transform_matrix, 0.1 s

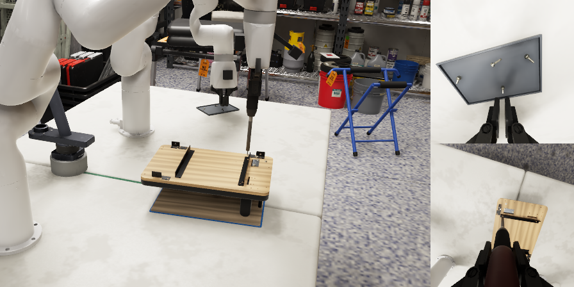R 501 57 302, 0 1 -100, 26 -97 -1, 34. L 294 645 51, 11 -19 -98, 83 55 -1, 8. Camera 670 -1010 610, -22 89 -40, 96 26 5
right matrix: 0.966 0.258 0.005 0.501 0.258 -0.966 0.008 0.057 0.007 -0.006 -1.000 0.302; gripper: 0.034
left matrix: -0.540 0.834 0.113 0.294 0.813 0.551 -0.187 0.645 -0.218 -0.010 -0.976 0.051; gripper: 0.008

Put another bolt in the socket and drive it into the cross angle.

right matrix: 0.966 0.259 0.005 0.500 0.259 -0.966 0.008 0.056 0.007 -0.006 -1.000 0.303; gripper: 0.000
left matrix: -0.540 0.834 0.113 0.293 0.813 0.552 -0.187 0.645 -0.218 -0.010 -0.976 0.051; gripper: 0.009
